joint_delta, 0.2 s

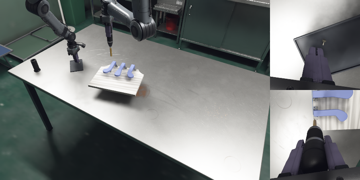R joints -5 13 -58 114 20 -100 -65, 230 -1 329, 0 2 -100, -97 -25 0, 36. L joints -5 13 -1 47 -21 -39 113, 260 333 16, 1 -7 -100, -99 -12 0, 2. Torso joints 759. Base. Camera -762 -586 900, 68 28 -68, 39 -92 1

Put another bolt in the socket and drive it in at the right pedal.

R501501500502500498501464 L502499500496500503499498 B500500500
